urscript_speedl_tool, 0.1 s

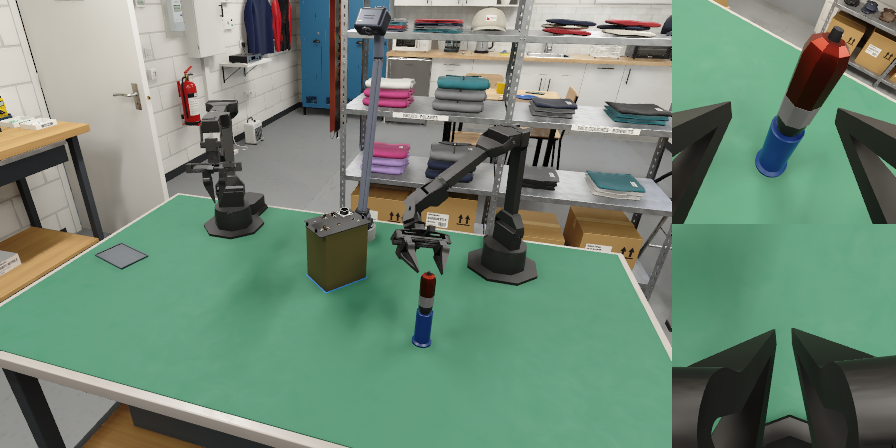R -337 506 1151, 3 96 -26, -99 -1 -15, 9. L 225 579 897, 8 41 -91, -96 -21 -18, 62. Camera 1507, 0 45 89, 100 0 0

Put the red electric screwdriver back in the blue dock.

speedl(in_tool([0.000, 0.000, 0.000, 0.00, 0.00, 0.00]), a=5) # right
rq_move(219) # right
speedl(in_tool([0.046, -0.058, -0.029, 0.37, -0.48, -1.12]), a=5) # left
rq_move(17) # left
